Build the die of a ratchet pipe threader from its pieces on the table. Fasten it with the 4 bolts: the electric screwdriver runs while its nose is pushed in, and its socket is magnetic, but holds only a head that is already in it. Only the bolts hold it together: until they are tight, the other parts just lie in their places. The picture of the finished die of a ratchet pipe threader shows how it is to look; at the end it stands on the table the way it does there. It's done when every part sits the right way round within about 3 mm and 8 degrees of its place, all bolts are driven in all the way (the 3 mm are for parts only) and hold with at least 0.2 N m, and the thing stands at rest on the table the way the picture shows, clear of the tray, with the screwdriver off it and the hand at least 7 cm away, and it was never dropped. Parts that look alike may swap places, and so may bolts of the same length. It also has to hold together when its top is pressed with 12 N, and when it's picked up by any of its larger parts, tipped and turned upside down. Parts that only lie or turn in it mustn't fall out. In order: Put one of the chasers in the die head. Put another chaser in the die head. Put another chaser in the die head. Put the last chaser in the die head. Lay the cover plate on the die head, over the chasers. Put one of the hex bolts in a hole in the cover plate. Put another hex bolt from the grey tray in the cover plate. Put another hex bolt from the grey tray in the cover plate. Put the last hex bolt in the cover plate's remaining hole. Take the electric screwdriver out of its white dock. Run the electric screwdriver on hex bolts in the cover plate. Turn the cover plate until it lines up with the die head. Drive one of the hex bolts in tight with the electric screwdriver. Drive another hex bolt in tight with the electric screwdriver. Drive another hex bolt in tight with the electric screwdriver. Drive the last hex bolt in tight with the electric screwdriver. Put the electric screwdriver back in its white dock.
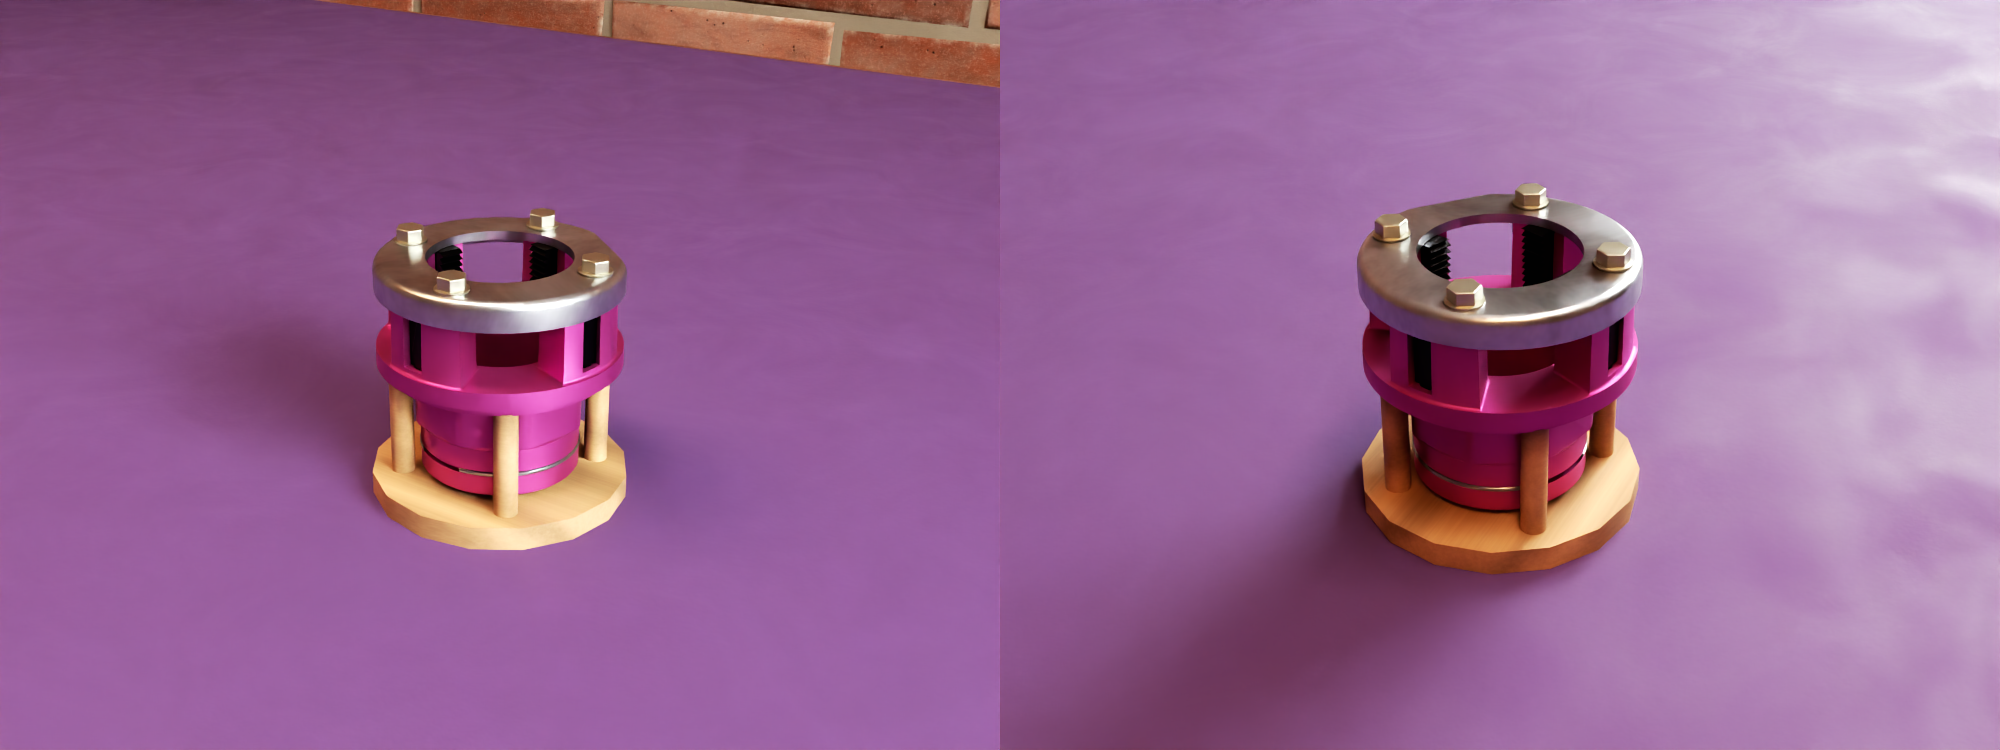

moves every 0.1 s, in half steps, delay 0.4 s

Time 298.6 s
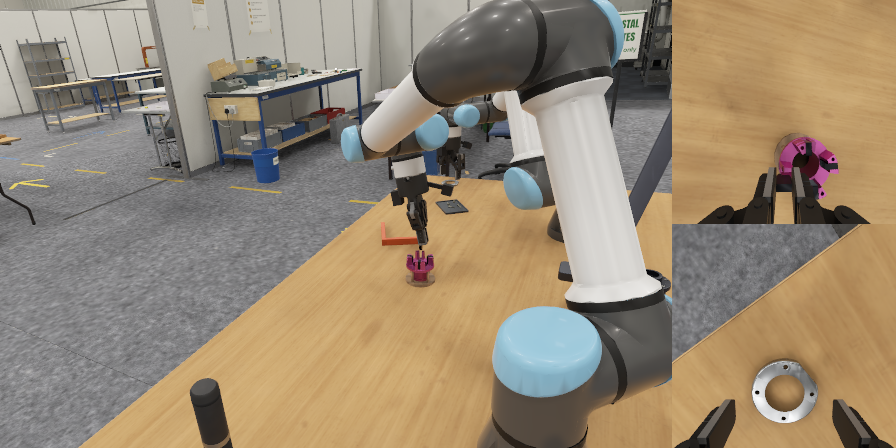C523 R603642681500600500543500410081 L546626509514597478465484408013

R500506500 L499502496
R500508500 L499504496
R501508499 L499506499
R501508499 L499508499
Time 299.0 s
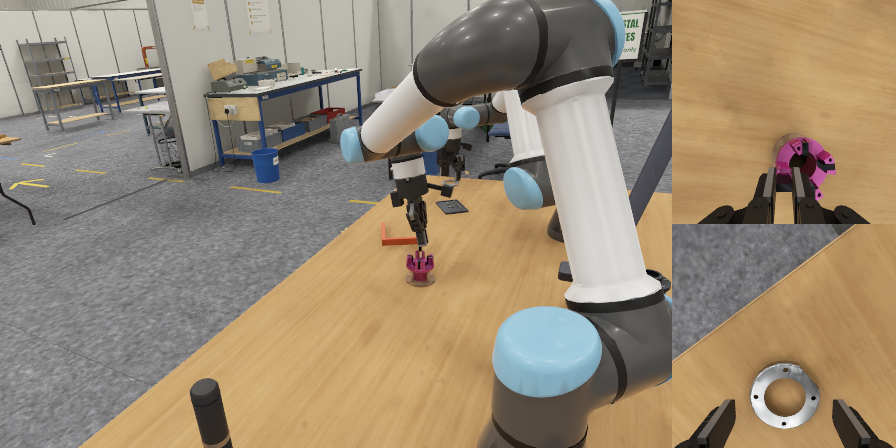C523 R603644681500600500542500409081 L546626508514597478465484407013

R500506500 L499510499
R500506500 L499510499
R500506500 L500510500501500499500
R500508500 L500510500
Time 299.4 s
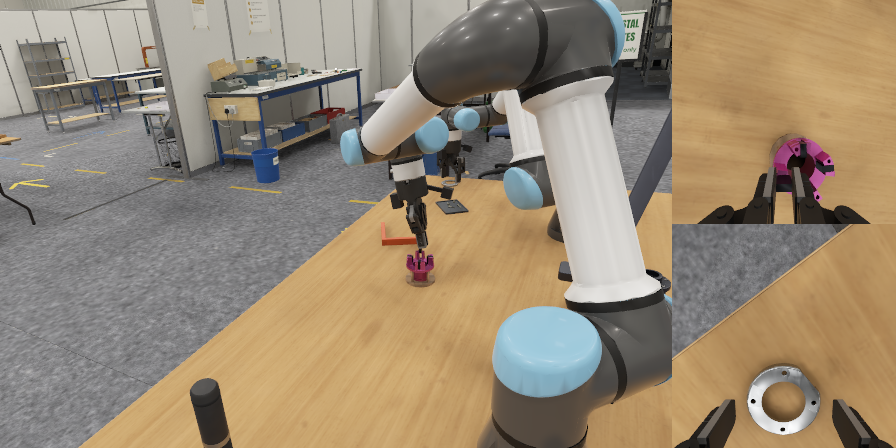C523 R603645681500600500542500409081 L545627507514597478465484408013

R500508500500500500484 L499510499503500500500
hold
L500502500
R500504500500500500496 L501502501
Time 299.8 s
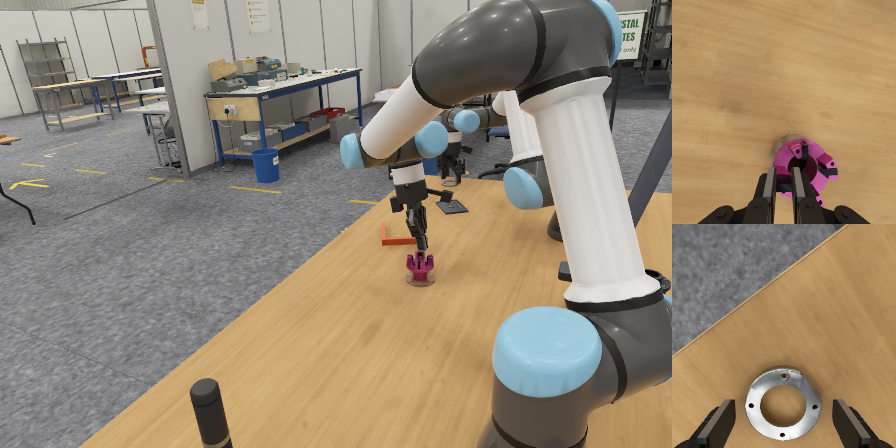C523 R603647681500600500542500409081 L545629507515597479465485407013

L500502503
R500502500500500500495 L500500503
L501500504
hold
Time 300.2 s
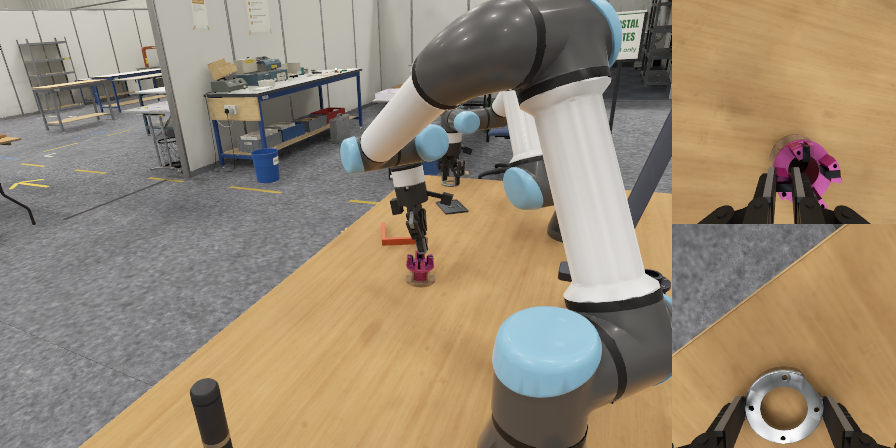C523 R603647681500600501542500409067 L545630507515597480465486407013

L501504501
L500504500
L500504500
L500502500
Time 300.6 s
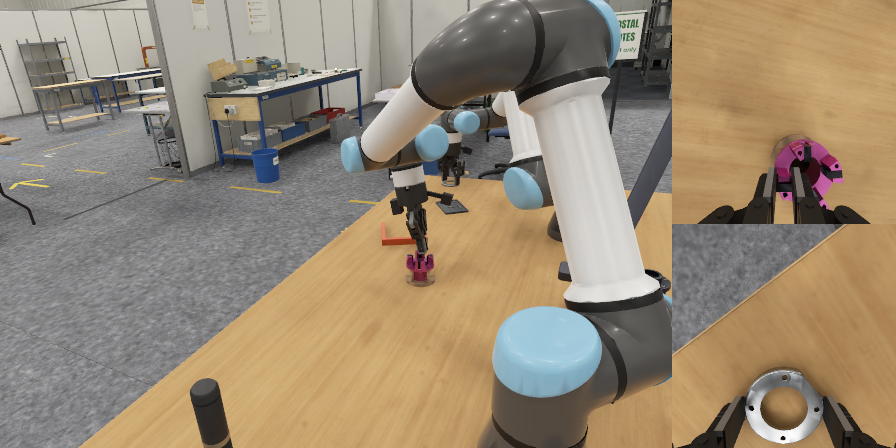C523 R603647681500600501542500409067 L545630508514597479465485407013

hold
hold
hold
hold
hold
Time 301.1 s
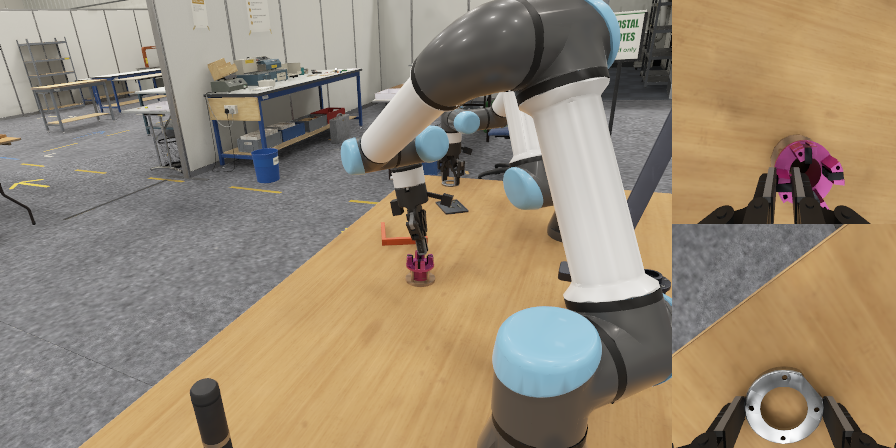C523 R603647681500600501542500409067 L545631507515597480465486407014

hold
hold
hold
hold
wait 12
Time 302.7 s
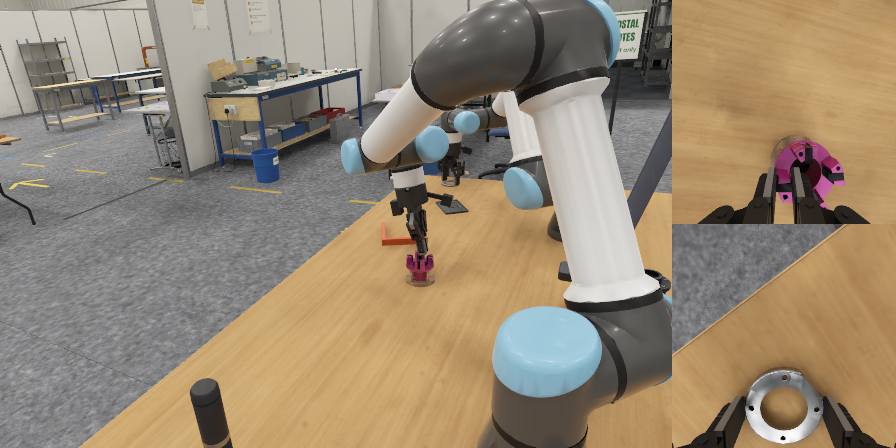C523 R603647681500600501542500409067 L545631507515597480465486407014

hold
hold
hold
hold
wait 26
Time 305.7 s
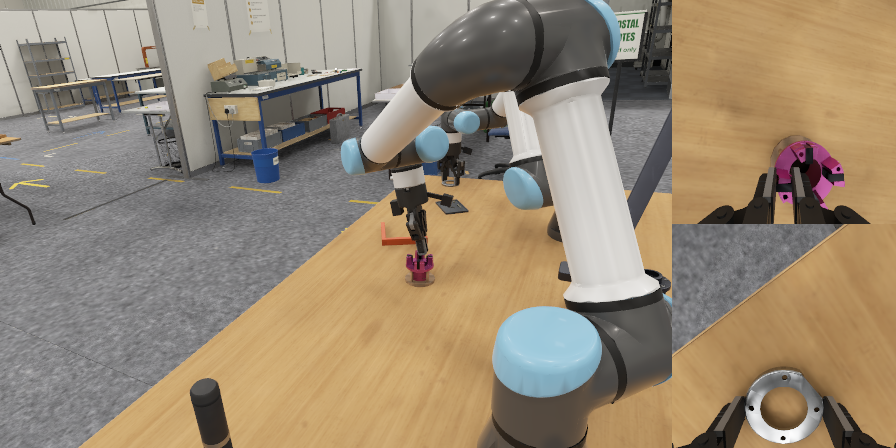C523 R603647681500600501542500409067 L545631507515597480465486407013

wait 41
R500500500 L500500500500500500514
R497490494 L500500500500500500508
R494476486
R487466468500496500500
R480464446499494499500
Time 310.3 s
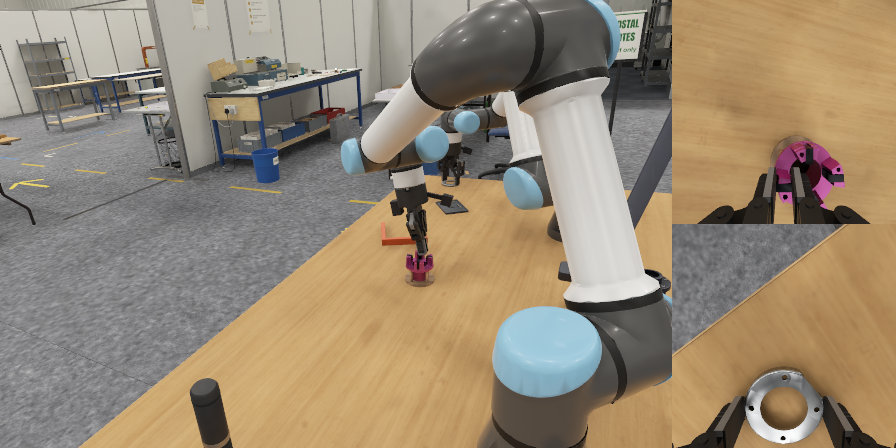C523 R603647681500600501542500409067 L545631507515597480465486407013

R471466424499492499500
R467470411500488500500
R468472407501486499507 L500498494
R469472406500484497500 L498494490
